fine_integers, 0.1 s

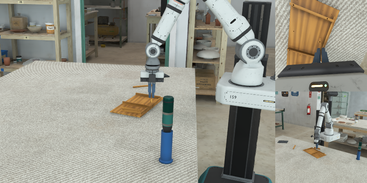R 220 -423 818, 0 0 -100, -36 93 0, 4. Base. Camera 1741 105 1335, -89 -35 -30, -37 93 1
21979,-42291,81810,5760,-30881,49,444,0,0,0

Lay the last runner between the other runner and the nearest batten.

22472,-42614,81975,10203,-29714,51,0,13,0,0
